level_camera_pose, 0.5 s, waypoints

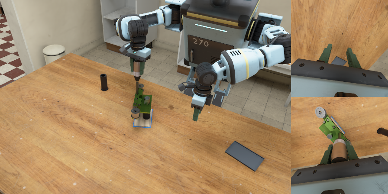R -24 581 950, -1 100 0, -85 0 53, 37. L 243 678 757, 0 100 1, 44 -1 90, 44. Base. Camera 861, 2 61 79, 100 -3 0
R494645488499600500415500553037 L561669439500600501544499590044 B500500500

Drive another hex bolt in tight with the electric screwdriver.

R494644488500600500415500553027 L560669439
